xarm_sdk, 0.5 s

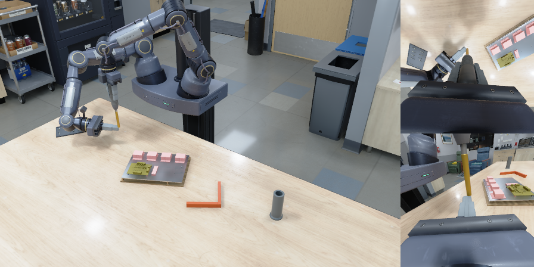R 460 -2 96, -56 82 -12, 82 57 -1, 0. L 457 8 263, 2 3 -100, 17 98 3, 31. Base. Camera 1390 1195 1007, -67 -51 -54, -60 80 -2
right.set_servo_cartesian([460.1, -2.4, 95.5, -175.8, -83.1, 120.3])
right.set_gripper_position(0)
left.set_servo_cartesian([457.1, 8.5, 263.2, 178.3, 0.8, 170.1])
left.set_gripper_position(241)
base.move(0.0, 0.0, 0.0)

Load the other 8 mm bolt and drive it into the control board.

right.set_servo_cartesian([460.4, -2.1, 96.8, -179.5, -83.3, 124.0])
right.set_gripper_position(131)
left.set_servo_cartesian([456.4, 7.8, 262.7, 178.8, 0.5, 170.1])
left.set_gripper_position(0)
base.move(-0.1, 0.0, 0.0)
